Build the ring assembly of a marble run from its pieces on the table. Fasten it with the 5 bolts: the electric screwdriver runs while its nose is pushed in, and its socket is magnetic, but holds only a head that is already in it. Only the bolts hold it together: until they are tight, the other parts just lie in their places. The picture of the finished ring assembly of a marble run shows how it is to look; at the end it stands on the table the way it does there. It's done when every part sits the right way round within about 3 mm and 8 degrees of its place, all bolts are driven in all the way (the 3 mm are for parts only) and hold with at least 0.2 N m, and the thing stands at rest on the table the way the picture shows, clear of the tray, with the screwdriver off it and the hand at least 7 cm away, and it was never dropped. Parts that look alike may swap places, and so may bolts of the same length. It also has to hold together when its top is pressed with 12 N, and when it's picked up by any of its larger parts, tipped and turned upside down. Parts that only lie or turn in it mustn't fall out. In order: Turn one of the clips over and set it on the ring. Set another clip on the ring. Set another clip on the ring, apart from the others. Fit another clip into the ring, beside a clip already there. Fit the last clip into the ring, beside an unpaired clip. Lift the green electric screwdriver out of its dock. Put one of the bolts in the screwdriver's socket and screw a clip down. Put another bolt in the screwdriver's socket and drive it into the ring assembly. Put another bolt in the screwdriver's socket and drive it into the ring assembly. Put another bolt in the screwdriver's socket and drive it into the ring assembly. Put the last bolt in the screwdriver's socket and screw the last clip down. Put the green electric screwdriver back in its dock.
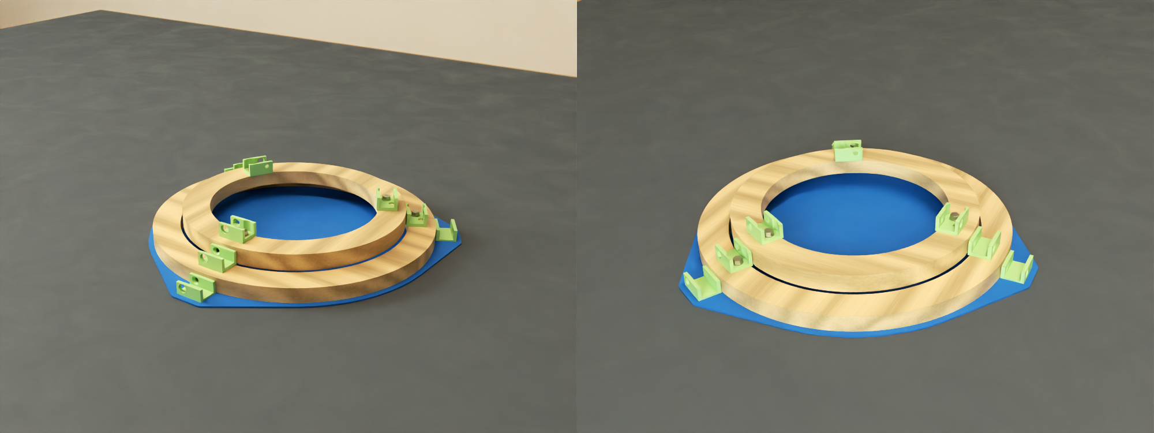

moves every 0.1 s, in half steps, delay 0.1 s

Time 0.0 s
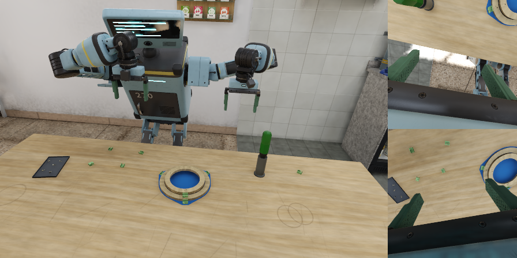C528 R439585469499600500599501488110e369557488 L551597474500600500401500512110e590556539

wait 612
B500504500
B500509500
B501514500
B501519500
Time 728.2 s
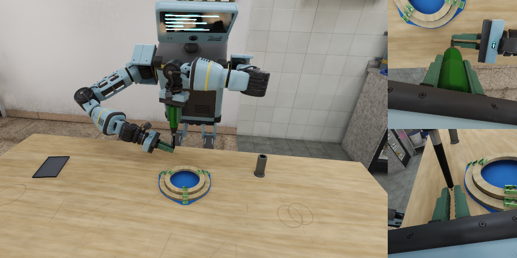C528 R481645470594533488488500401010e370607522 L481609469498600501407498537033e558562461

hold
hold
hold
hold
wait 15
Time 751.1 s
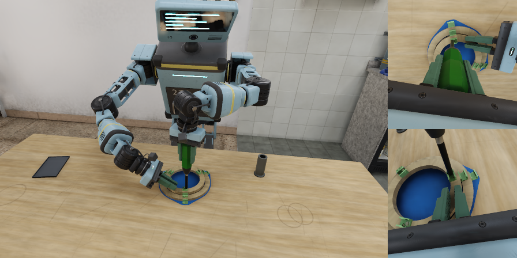C528 R486654420583554490488500401010e403605490 L496622418500600500407500537033e561570460

hold
hold
hold
L500510500
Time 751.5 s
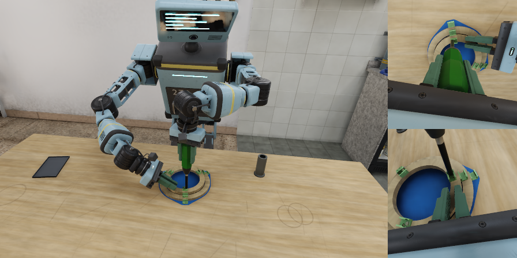C528 R486654420583554490488500401010e403605490 L496622418500600500407500537033e561570460

hold
hold
hold
hold
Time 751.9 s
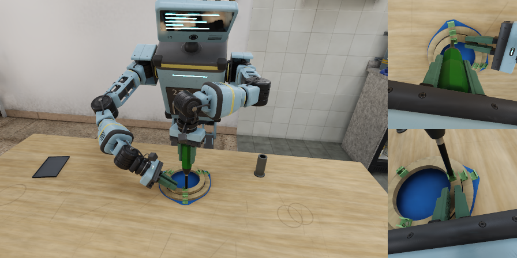C528 R486654420583554490488500401010e403605490 L496623418500600500407500537033e561571460

hold
L500510500
hold
hold
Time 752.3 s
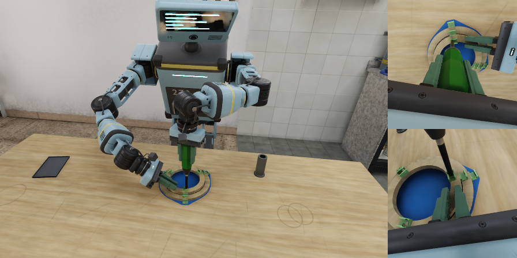C528 R486654420583554490488500401010e403605490 L496623418500600500407500537033e561571460

hold
hold
hold
hold
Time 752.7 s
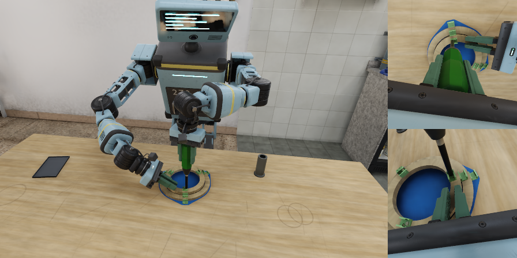C528 R486654420583554490488500401010e403605490 L496623418500600500407500537033e561571460

L500510500
hold
hold
hold
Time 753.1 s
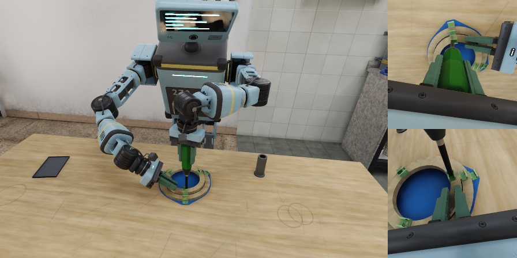C528 R486654420583554490488500401010e403605490 L496623418500600500407500536033e561571460

hold
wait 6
L500508500
L500502500
L500496500
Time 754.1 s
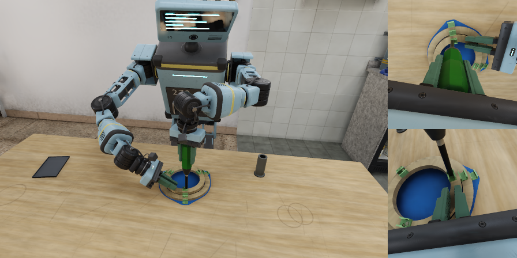C528 R486654420583554490488500401010e403605490 L496623418500600500407500537033e561571460

L500490500
L500478500
L500456500
L499448503
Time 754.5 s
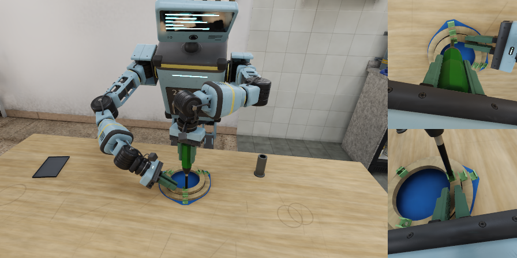C528 R486654419584554490488500401010e402605490 L497619418500600500407500537033e561568460

L498458501
L498472501
L500486500
hold
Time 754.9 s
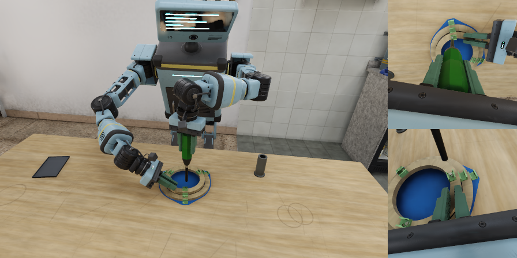C528 R486654419583554490488500401010e402605490 L496612418500600500407500537033e560565460

hold
hold
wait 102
R498502501 L503498501
R498500501 L513496506
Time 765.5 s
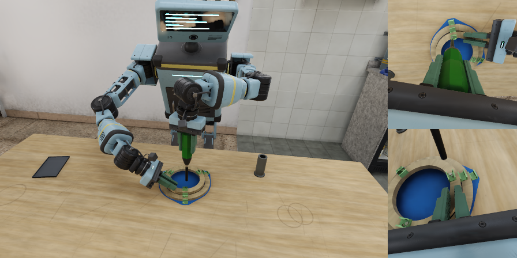C528 R486654420583554490488500401010e402605490 L497612418500600500407500537033e561565460

R496494500 L531492512e538492501
R489482502 L553488522
R479470503 L571482530
R456464505 L584480536
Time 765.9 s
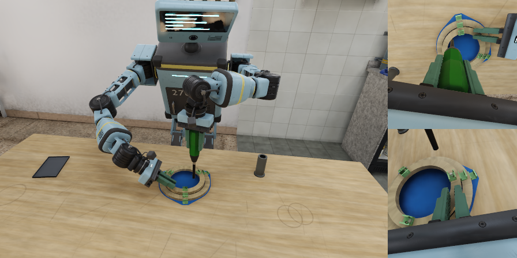C528 R483651420583554490488500401010e399603490 L507610422500600500407500537033e574564461

R436462510 L593480538e599492522
R425462515e444474527 L594482540
R422462521500500500520 L594482540
R422462533 L595478539
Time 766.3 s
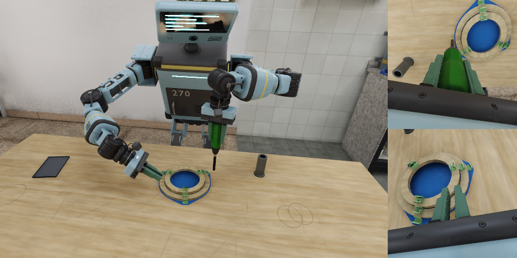C528 R468642423583555489487500401016e387597496 L528606431500600500407500537033e595563467

R424474545 L594482540503502501500
R423474551 L593480538
R426478556 L595480539
R432482554 L594480540
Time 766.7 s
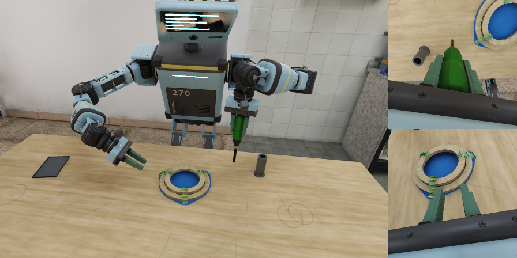C528 R451637434583555489487500401030e373594509 L549602439499600500407499538033e614564478

R444484547 L593482538e569498564
R461490533 L593484538
R478494518 L583488534
L573496529
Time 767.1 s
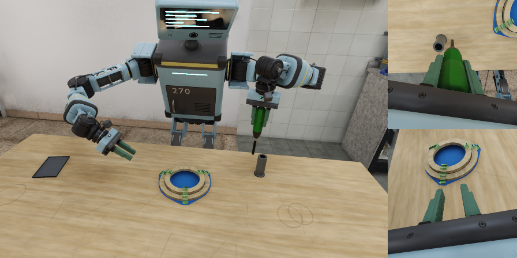C528 R442635441583555490487500401030e367590518 L569599448499600501407499537033e628565493

L555496521
L528504511
L508508502
hold
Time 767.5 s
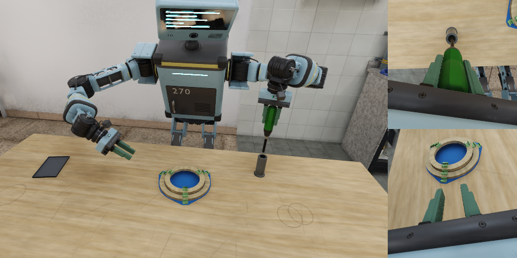C528 R441634442583554490487500401030e367590518 L576600451499600501407499538033e633566499

hold
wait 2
R498500501
hold
hold
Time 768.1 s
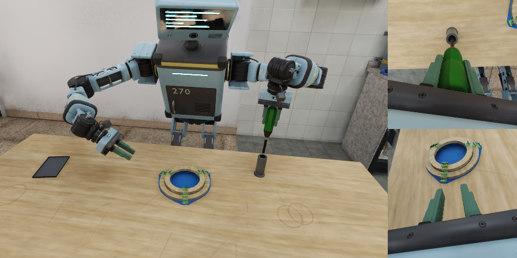C528 R441634442583554490487500401030e367590518 L576600451499600501407499538033e633566499

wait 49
L500500500
L498508501
L499520503
L501534502
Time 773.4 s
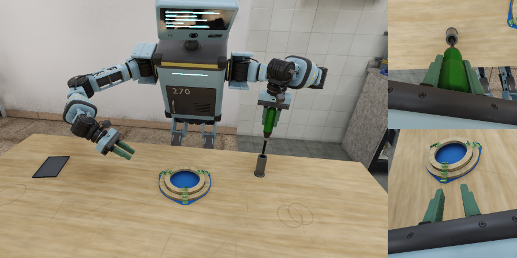C528 R441634442583554490487500401030e367590518 L576603451499600501407499538033e633567499

L501546502
L500556500
L499554498
L500546500
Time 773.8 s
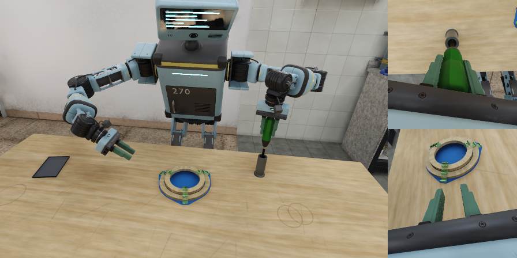C528 R441634442583555490487500401030e367590518 L576615451499600501407499538033e634571501

L500536500
L500526500
L500518500
L501512502
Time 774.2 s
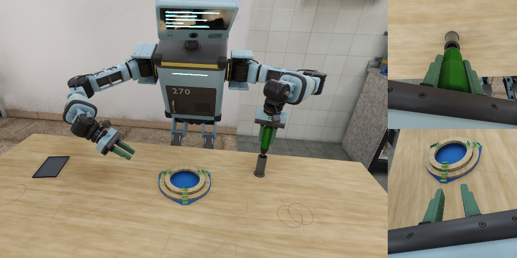C528 R441634442583554490487500401030e367590518 L576622451499600501407499538033e634573501

L501508502
L500508500
L500506500
L501506502
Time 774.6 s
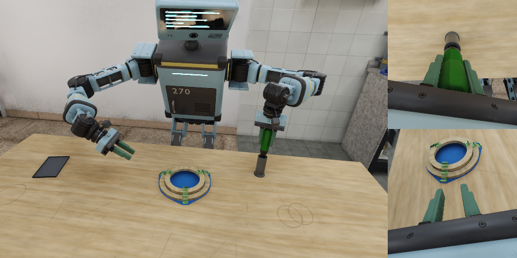C528 R441634442583554490487500401030e367590518 L576624451499600501407499538033e634573501

L501504502
L498502501
L498502501
L499502498
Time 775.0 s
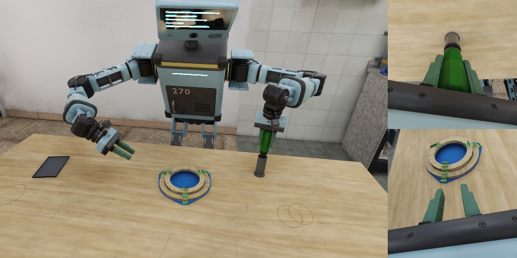C528 R441634442583554490487500401030e367590518 L576625451499600501407499538033e634574502

L499502498
L500504500
L501504502
L501504502
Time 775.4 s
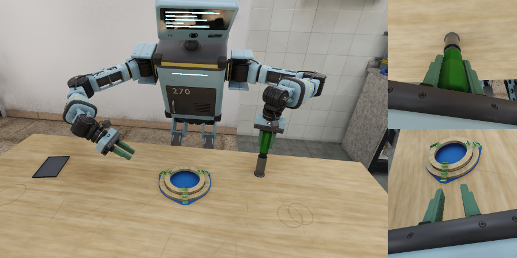C528 R441634442583554490487500401030e367590518 L576627451499600501407499538033e634574502

L500504500
hold
hold
L500498500
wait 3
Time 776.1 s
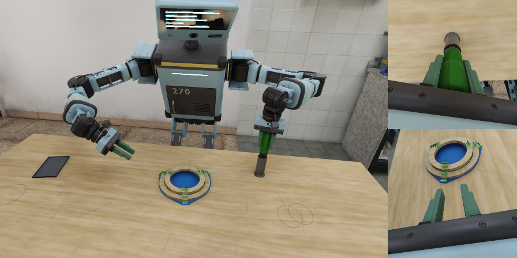C528 R441634442583554490487500401030e367590518 L576627451499600501407499538033e634574502

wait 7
L500500500499500498533
hold
hold
hold
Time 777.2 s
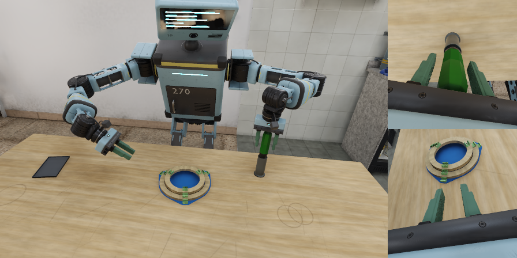C528 R441634442583554490487500401030e367590518 L576627451500600500407500537067e634574502

L500500500
L500490500
L500474500
L498450501e499480498
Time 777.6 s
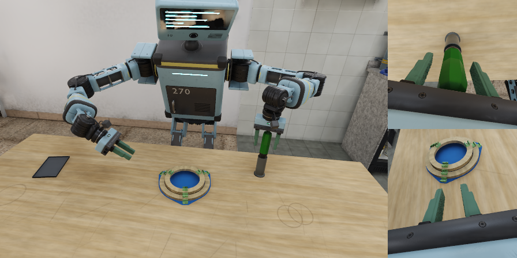C528 R441634442583554490487500401030e367590518 L576625451500600500407500538066e634574501

L498428501
L500418500
L500420500
L499438498
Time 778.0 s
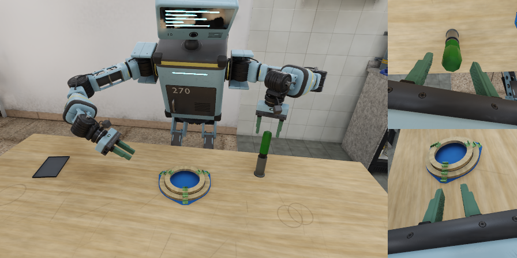C528 R441634442583554490487501401030e367590518 L576608451500600500407500537066e633568500

L500462500
L500482500
hold
hold
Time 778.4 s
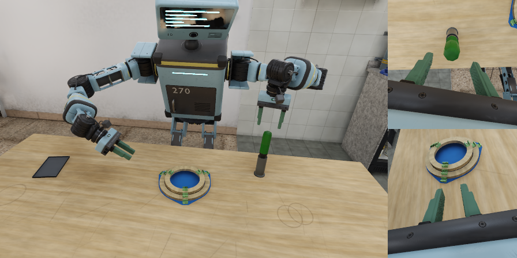C528 R441634442583554490487500401030e367590518 L576602451500600500407500538066e633567499

hold
hold
hold
hold
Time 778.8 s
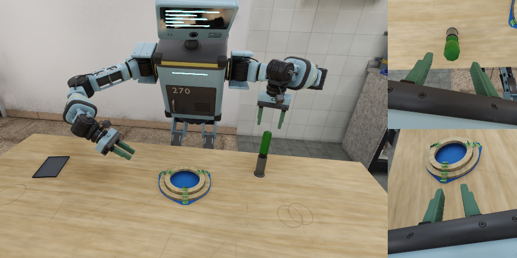C528 R441634442583554490487500401030e367590518 L576602451500600500407500538066e633567499

hold
hold
hold
hold
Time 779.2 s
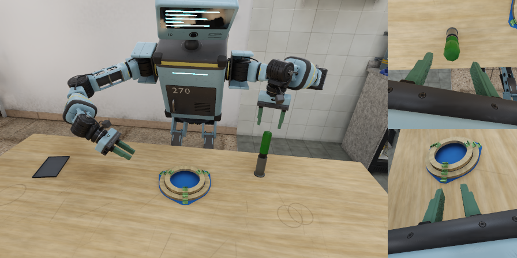C528 R441634442583554490487500401030e367590518 L576602451500600500407500538066e633567499

done
